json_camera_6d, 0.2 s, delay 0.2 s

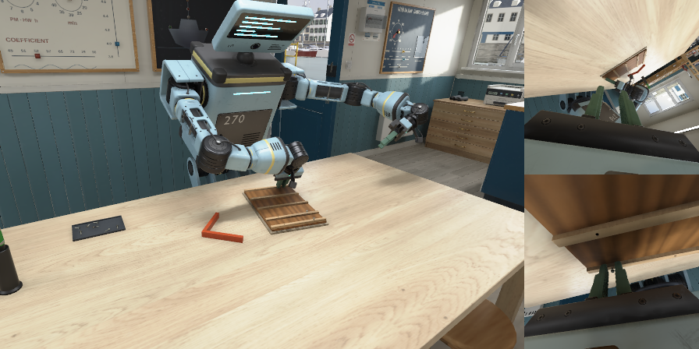R 79 41 1335, -22 55 80, -94 11 -33, 13. L 504 -128 1348, -78 62 -10, -9 -27 -96, 28. Base. Camera 1321, 3 -93 -37
{"right": {"position": [0.079, 0.041, 1.335], "rotation": [0.269, 0.826, -0.495, -0.938, 0.107, -0.331], "gripper": 0.013}, "left": {"position": [0.504, -0.128, 1.348], "rotation": [0.621, 0.736, -0.271, -0.093, -0.273, -0.957], "gripper": 0.028}, "base": [0.000, 0.000, 0.000]}

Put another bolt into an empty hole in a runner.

{"right": {"position": [0.077, 0.030, 1.329], "rotation": [0.262, 0.827, -0.498, -0.939, 0.098, -0.330], "gripper": 0.013}, "left": {"position": [0.504, -0.128, 1.348], "rotation": [0.621, 0.736, -0.271, -0.093, -0.273, -0.957], "gripper": 0.028}, "base": [0.000, 0.000, 0.000]}
